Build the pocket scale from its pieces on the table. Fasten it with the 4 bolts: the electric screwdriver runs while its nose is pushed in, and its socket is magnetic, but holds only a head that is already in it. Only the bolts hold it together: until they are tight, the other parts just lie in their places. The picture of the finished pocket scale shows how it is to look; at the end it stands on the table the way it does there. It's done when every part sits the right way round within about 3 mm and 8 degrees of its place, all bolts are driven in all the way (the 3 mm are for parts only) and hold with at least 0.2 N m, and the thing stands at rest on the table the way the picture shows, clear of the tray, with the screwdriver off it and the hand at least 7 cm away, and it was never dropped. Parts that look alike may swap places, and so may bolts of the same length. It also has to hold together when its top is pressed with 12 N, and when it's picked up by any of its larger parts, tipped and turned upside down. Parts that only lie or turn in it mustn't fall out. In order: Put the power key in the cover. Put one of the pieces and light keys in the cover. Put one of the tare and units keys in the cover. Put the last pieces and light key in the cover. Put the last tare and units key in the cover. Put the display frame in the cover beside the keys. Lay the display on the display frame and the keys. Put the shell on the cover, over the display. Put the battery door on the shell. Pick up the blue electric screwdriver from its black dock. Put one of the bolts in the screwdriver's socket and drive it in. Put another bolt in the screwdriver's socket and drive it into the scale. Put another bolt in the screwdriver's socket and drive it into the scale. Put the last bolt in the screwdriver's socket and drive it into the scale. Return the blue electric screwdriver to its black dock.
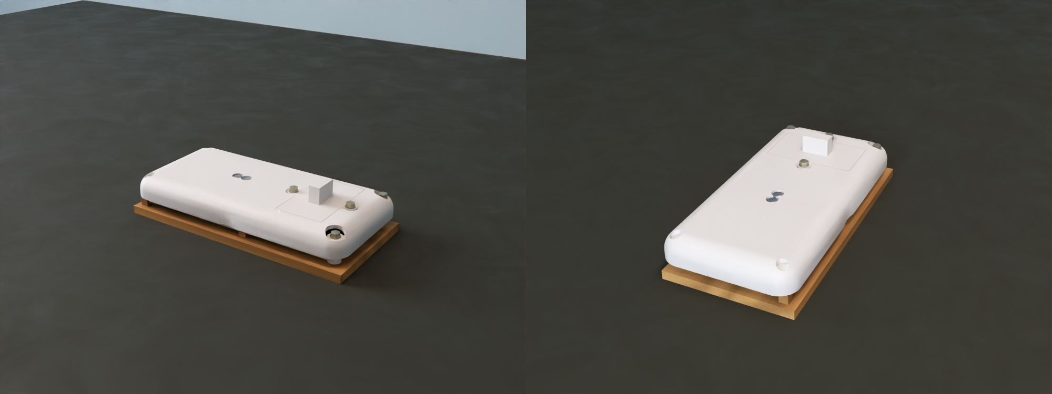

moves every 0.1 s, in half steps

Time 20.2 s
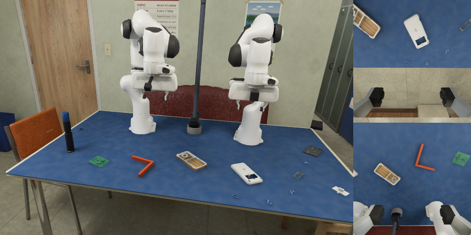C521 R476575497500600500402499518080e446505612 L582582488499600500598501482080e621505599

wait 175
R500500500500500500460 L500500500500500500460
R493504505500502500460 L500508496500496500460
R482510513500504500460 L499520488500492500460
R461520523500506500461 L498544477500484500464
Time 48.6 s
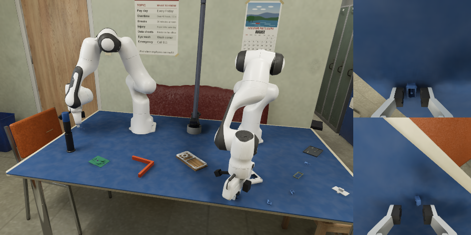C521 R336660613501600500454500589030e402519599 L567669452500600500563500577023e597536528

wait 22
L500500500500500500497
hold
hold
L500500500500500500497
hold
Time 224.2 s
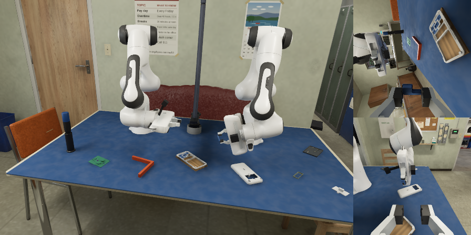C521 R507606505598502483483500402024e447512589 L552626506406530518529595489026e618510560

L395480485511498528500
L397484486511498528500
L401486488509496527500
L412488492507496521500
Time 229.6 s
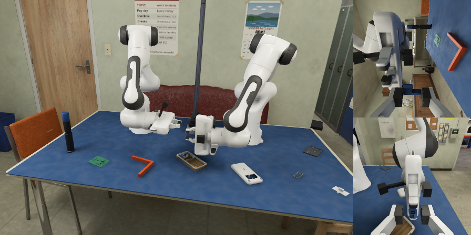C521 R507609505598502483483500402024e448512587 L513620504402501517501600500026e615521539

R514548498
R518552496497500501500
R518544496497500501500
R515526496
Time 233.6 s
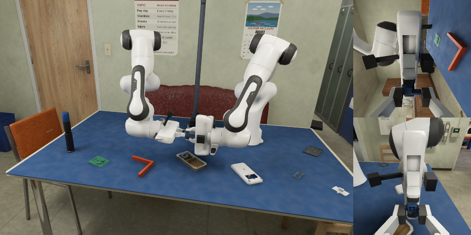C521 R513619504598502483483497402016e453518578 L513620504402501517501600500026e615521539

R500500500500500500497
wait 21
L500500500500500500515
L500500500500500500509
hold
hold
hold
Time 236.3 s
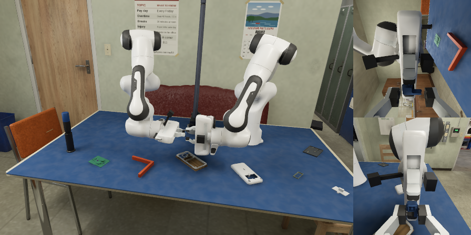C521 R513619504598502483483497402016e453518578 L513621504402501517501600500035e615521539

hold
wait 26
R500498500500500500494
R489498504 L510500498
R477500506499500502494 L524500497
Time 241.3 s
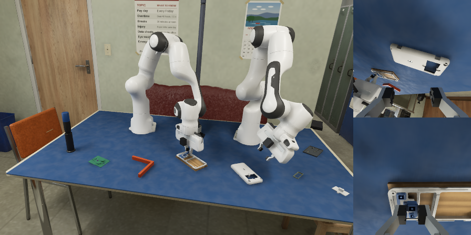C521 R520662534500600500559500419016e486522596 L610643495455588514530530409051e622508564

R502514501 L602526493479530467500
L606530491478530464500
L603534492480530465500
L597532491481530466500
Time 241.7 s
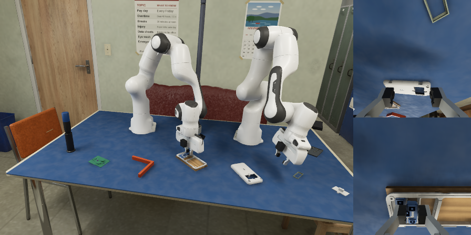C521 R521664534500600500559500420016e488523596 L632649493479598507513509401051e626509562

L583532491486528470500
L564532492490524475500
L543528495494516481500
L526520497496510487500
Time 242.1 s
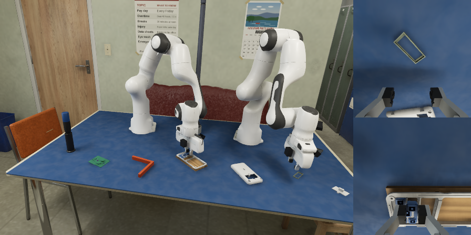C521 R520664534500600500559500420016e488523596 L646655492497600501497501400051e631512556

L513510497497506492500
L504504500
hold
hold
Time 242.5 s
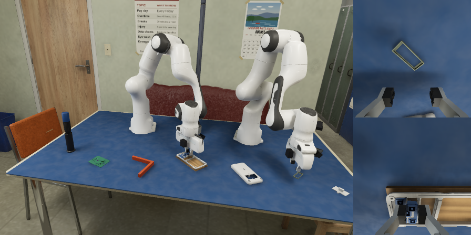C521 R520664534500600500559500420016e488523596 L648657492500600500494500400051e632513554

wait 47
R500502500
R499506497
R499508497
hold
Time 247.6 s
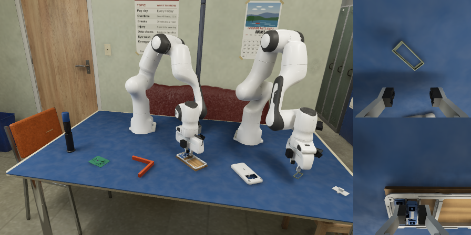C521 R520665534499600500559500420016e489524595 L648657492500600500494500400051e632513554

R500502500
R500500500
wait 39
R502500501
hold
hold
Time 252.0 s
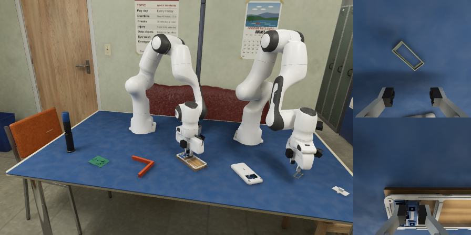C521 R520665534500600500559500420016e489524595 L648657492500600500494500400051e632513554

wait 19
R500502500
R500504500
hold
hold
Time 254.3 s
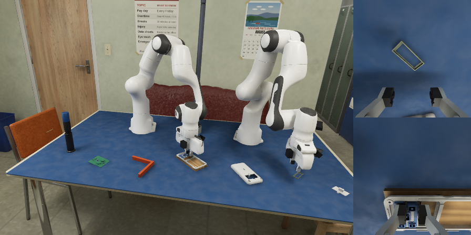C521 R520666534500600500559500420016e489525594 L648657492500600500494500400051e632513554

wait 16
R500500500500500500514
R500500500500500500505
hold
hold
hold
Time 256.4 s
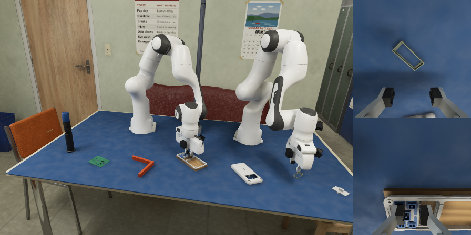C521 R520666534500600500559500420021e489525594 L648657492500600500494500400051e632513554

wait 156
L500500500500498500493
L503502499500492500500
L506506501500484500500
L510512503500476500493
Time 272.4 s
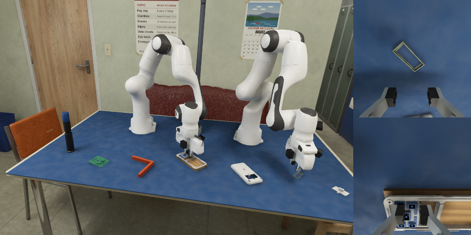C521 R520666534500600500559500420021e489525594 L648657492500600500500500400044e632513554

L510514503500470500500
L510514503500466500500
L511514501500464500500
L511516501500464500500
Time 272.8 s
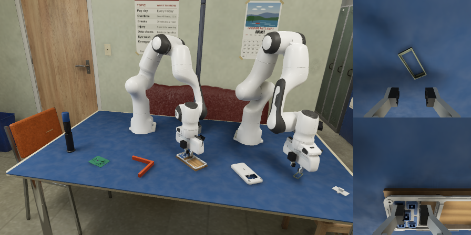C521 R520666534500600500559500420021e489525594 L651660492500600500525500403037e633515551

L513516500500464500500
L513518502500466500503
L510518503500466500500
L510516503500466500500
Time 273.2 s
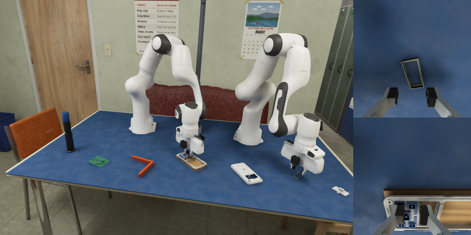C521 R520666534500600500559500420021e489525594 L653664493500600500549500413040e634517547

L511514501500470500496
L509512500501478498500
L504512500501484498500
L502514501498492499500
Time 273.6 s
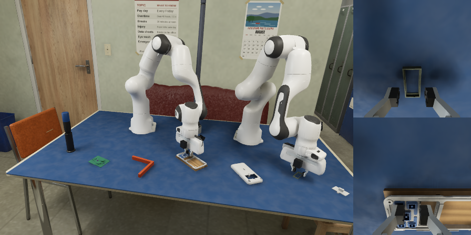C521 R520666534500600500559500420021e489525594 L655667493500600501564500423036e634519544

L502514501
L499512502500500500500
L500506500
hold
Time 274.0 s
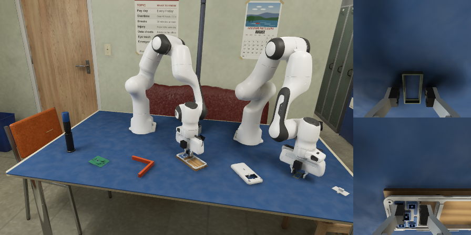C521 R520666534500600500559500420021e489525594 L655669493500600500565500424036e635521542

hold
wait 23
L500500500500500500497
hold
hold
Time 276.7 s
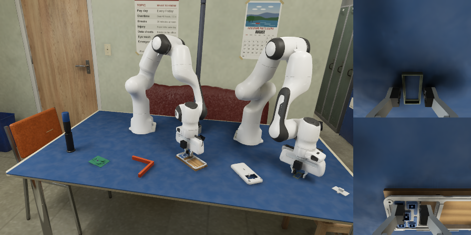C521 R520666534500600500559500420021e489525594 L655669493500600500565500424033e635521542

L500500500500500500497
hold
L500500500500500500497
hold
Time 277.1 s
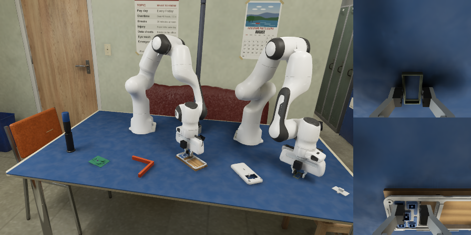C521 R520666534500600500559500420021e489525594 L655669493500600500565500424025e635521542

L500500500500500500497
hold
L500500500500500500497
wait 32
R500494500 L500494500500500500494
R500482500 L498480499
R494460499500504500500 L490460502
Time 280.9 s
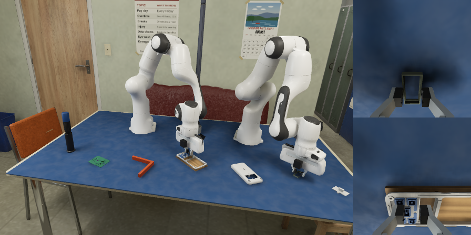C521 R520663534500600500559500419021e488523595 L655666493500600500565500424025e634520543

R479438498500510500500 L474440507
R461424494500518500500 L456434511500502500500
R443428489500524500500 L432442515
R426442487500526500519 L416460520
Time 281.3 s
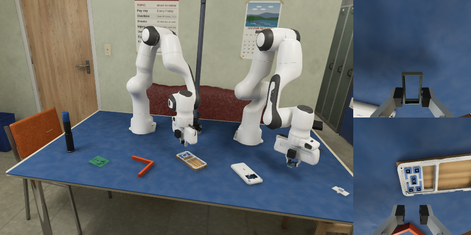C521 R511649532500600499547499412021e476514601 L644654496500600499565499424025e627511557

R413462485502528501500 L403474523
R407480484502528501500 L400486526502502501500
R401492483502526501500 L398496525502504501500
R398496484500524500500 L398500525
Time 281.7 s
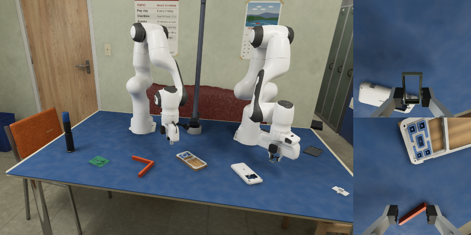C521 R491645529500600500529500404040e462509601 L623651501501600500564500423025e621508565

R396498483500524500500 L399500523499502502500
R399500483500526500500 L400500521499502502500
R399502483501526503500 L397502522
R400502481501524503500 L395502521
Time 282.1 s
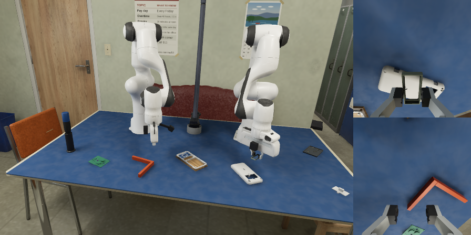C521 R470645526500600500511500401040e452508600 L602651506500600500563500423025e616507568

R400502481500524500500 L395502521499504502500
R400500481500526500500 L398504520
R397500482500526500500e492502494 L397504522
R395500481499524502500 L397504522502502501500
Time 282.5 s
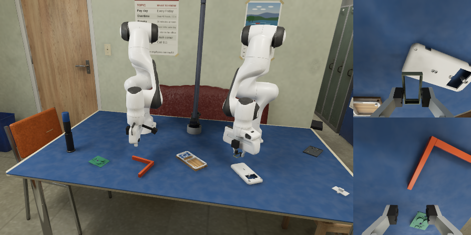C521 R448645523501600500493500400040e448508599 L580652511500600499562499422025e611508568

R395500483499524502500 L398504520
R396500483501526503500 L397504517
R399502483502526501500 L396504519501504503500
R402504482500524500500 L395502521
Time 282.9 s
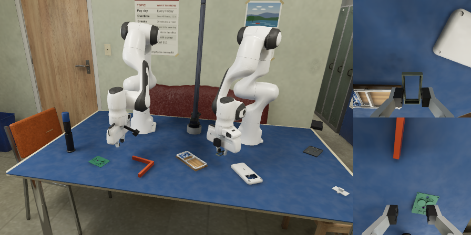C521 R426645519500600501475501403040e449509595 L559652516500600500561500421025e605510565

R405506483499524502500 L395498521
R415508486499522502500e519520458 L397498522499502502500
R429512489499520502500 L401502524
R446514491500514500500 L405508524500502500500
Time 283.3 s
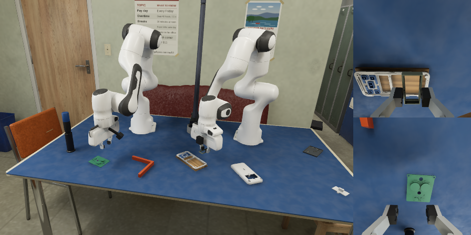C521 R410647517500600500460500408040e452513587 L538652521500600500560500420025e598512562

R465512494500510500500 L408514523
R481508497 L417522518499502502500
L435532514
L455538509e465532467
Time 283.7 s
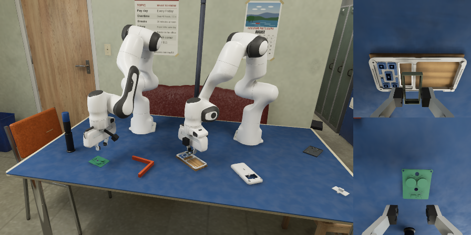C521 R406648516500600500458500409040e452515583 L522658525500600500560500420025e588518557

L475536505
L488530501
L497524501
L500516500
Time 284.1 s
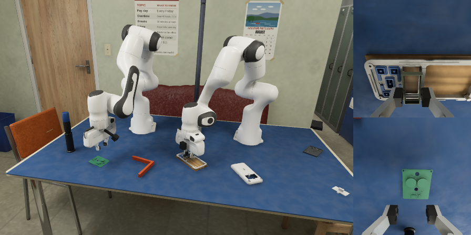C521 R406648516500600500458500409040e452515583 L520664525500600500560500420025e584523553

L500508500
hold
hold
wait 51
L499504502502500501500
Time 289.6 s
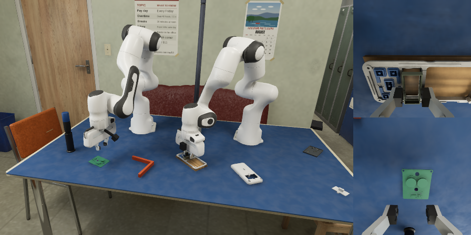C521 R406648516500600500458500409040e452515583 L519664525500600500560500420025e583523552

L499506502
L502508501
hold
hold
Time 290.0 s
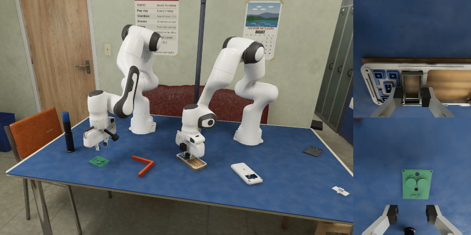C521 R406648516500600500458500409040e452515583 L520665525499600500560501420025e583524551

hold
L500502500
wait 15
L500500500500500500514
L500500500500500500504
hold
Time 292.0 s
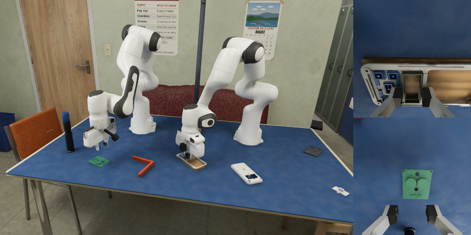C521 R406648516500600500458500409040e452515583 L520666526500600500560500420029e582524551

hold
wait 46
L500496500
L500494500
hold
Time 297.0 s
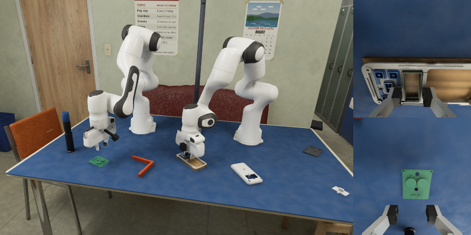C521 R406648516500600500458500409040e452515583 L520665525499600500560501420029e583524552

L499498502
L499498502500500500494
hold
hold
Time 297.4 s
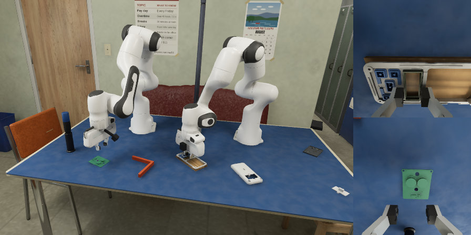C521 R406648516500600500458500409040e452515583 L519665526499600500560501420023e583523552

L498500499500500500494
hold
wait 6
L500502500
L500506500
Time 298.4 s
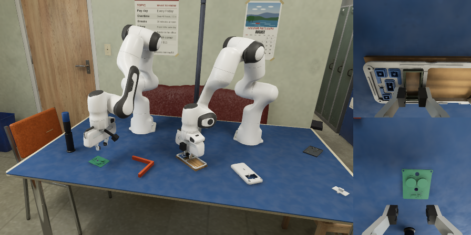C521 R406648516500600500458500409040e452515583 L519665526499600500560500420017e583524552

L502506501
L502504501
L500504500
hold
hold
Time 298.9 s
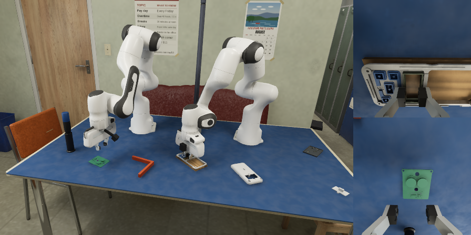C521 R406648516500600500458500409040e452515583 L519666526500600500560500420017e582524551

hold
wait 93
R500500500502500501524
R498508499501500503500
R495520497501502503500
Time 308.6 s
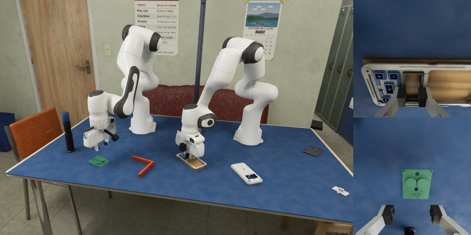C521 R406648516499600501458500409058e453515582 L519666526500600500560500420017e582524551

R491538495502502505500
R489554495504502506500
R492562494504502506500
R491560495504504506500
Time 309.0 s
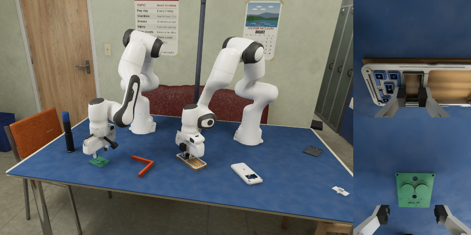C521 R404659515496600503456501410064e456522572 L519666526500600500560500420017e582524551

R494548495502502505500
R494534499502502505500e511530470
R496522498
R498516499
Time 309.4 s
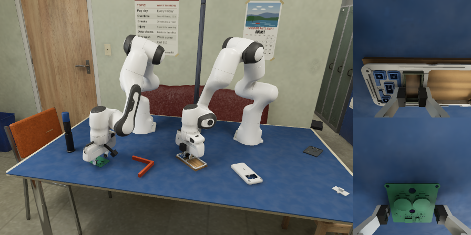C521 R403667515492600505455501411064e458529565 L519666526500600500560500420017e582524551

R498510499
hold
R501502498
R500500500
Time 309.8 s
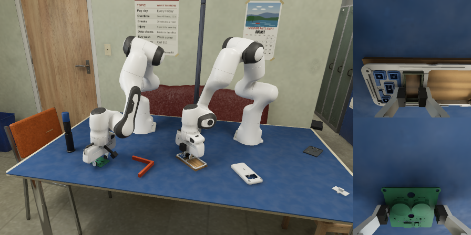C521 R403668514492600505455501411064e457530564 L519666526500600500560500420017e582524551

hold
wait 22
R500500500500500500497
hold
hold
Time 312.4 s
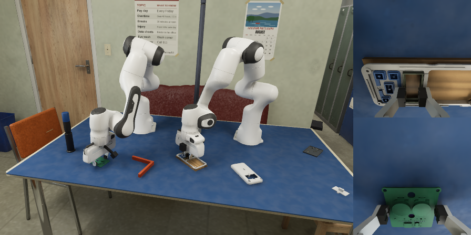C521 R403668515492600505455501411061e457530564 L519666526500600500560500420017e582524551

R500500500500500500497
hold
R500500500500500500497
hold
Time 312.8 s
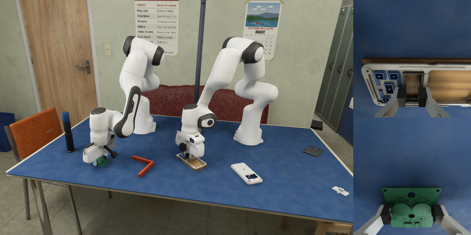C521 R403668515492600505455501411055e457530564 L519666526500600500560500420017e582524551

R500500500500500500497
hold
R500500500500500500497
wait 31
R500500500500500500493
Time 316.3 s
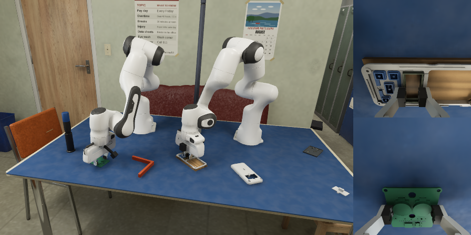C521 R403668515492600505455501411053e457530564 L519666526500600500560500420017e582524551

R500490500500498500500 L503494499
R503474499500496500500 L504478497
R518450500501482498500 L513452491500494500500
R537434503502462496500 L525428481500486500500
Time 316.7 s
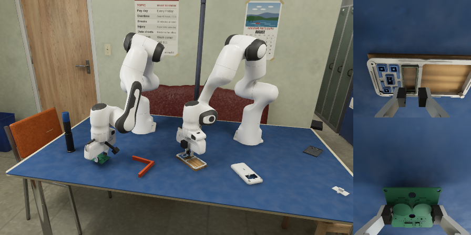C521 R405661515493600504464501407053e457526568 L521659524499600500562500421017e586521554

R557436507502446496500e501446572 L548426468500480500500
R575454511504438497500 L568440458502476501500
R590472516504436497500 L582462452503472499500
R597484517504436497500 L591476449501472498500
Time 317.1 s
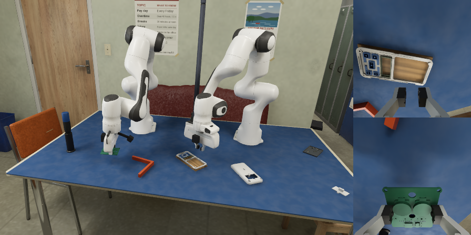C521 R421652517493600503508503400053e457516583 L535648515499600500575501434017e597513561

R600492519504434497500 L592484446501474498500
R602498520504434496500 L592488441500476500500
R600498519503436495500 L592492441500476500500
R602496516503436495500e505490525 L596494443501476498500
